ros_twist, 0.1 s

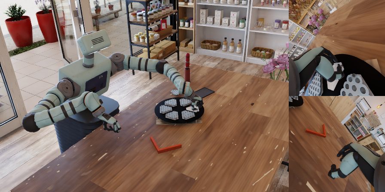R 504 -260 147, 0 0 -100, 98 18 0, 18, tips 14 18 91, 14 60 92, 5 36 62. L 685 297 41, -1 -2 -100, -32 -95 2, 8, tips 14 -25 90, 15 -54 91, 5 -37 62. Base. Camera 1402 -1101 1007, -55 68 -48, 80 59 -7

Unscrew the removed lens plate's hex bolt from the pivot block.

right_twist: {linear: {x: 0.002, y: -0.003, z: -0.002}, angular: {x: 0.00, y: 0.00, z: 0.00}}
right_gripper: {position: 0.018}
right_thumb: {thumb_x: 0.000, thumb_y: 0.000, thumb_z: 0.000}
right_index: {index_x: 0.000, index_y: 0.000, index_z: 0.000}
right_middle: {middle_x: 0.000, middle_y: 0.000, middle_z: 0.000}
left_twist: {linear: {x: 0.003, y: -0.002, z: -0.002}, angular: {x: 0.00, y: 0.00, z: -0.72}}
left_gripper: {position: 0.008}
left_thumb: {thumb_x: 0.000, thumb_y: 0.000, thumb_z: 0.000}
left_index: {index_x: 0.000, index_y: 0.000, index_z: 0.000}
left_middle: {middle_x: 0.000, middle_y: 0.000, middle_z: 0.000}
cmd_vel: {linear: {x: 0.000, y: 0.000}, angular: {z: 0.00}}
